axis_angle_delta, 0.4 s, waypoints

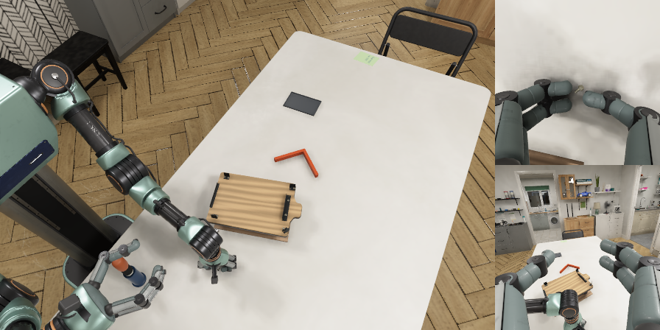R 632 -2 507, 20 98 -1, 98 -20 -2, 56, tips 0 -37 146, 12 36 147, -12 36 147. L 618 150 -1, 3 2 -100, -82 -57 -3, 11, tips 0 15 129, 12 -14 131, -12 -14 131. Base. Camera 916 -43 1088, -33 45 -83, 85 53 -5

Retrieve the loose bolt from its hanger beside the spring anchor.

right position: 0.0 0.0 0.0; rotation: 0.19 -0.10 0.98 0.1; gripper: 5.6; thumb: 0.0 0.0 0.0; index: 0.0 0.0 0.0; middle: 0.0 0.0 0.0
left position: 0.0 0.0 -0.2; gripper: 0.3; thumb: 0.0 -0.4 0.1; index: 0.0 0.5 0.0; middle: 0.0 0.5 0.0
base: 0.0 0.0 0.0
